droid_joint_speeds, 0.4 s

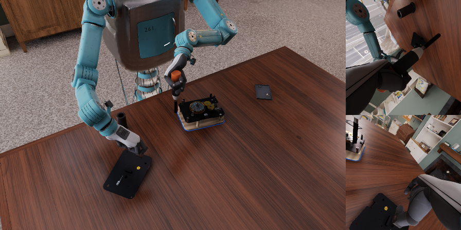R joints 45 33 -2 68 58 -84 -40, 573 -383 891, -6 8 -99, 83 56 0, 23, tips 17 21 106, 17 73 108, 7 43 74. L joints 68 6 -71 98 20 -52 -48, 551 -147 1051, 95 -16 -27, 23 94 24, 0, tips 37 -65 102, 19 -34 73, 5 -34 72. Torso joints 308. Base. Camera 1150 -601 1698, -58 39 -72, 56 83 0

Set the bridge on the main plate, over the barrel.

[0.00, 0.00, 0.00, 0.00, 0.00, 0.00, 0.00, 0.76, 0.000, 0.000, 0.000, 0.000, 0.000, 0.000, 0.000, 0.000, 0.000, 0.00, 0.00, 0.00, 0.00, 0.00, 0.00, 0.00, 1.00, 0.000, 0.000, 0.000, 0.000, 0.000, 0.000, 0.000, 0.000, 0.000, 0.000, -0.002, -0.093, 0.000]
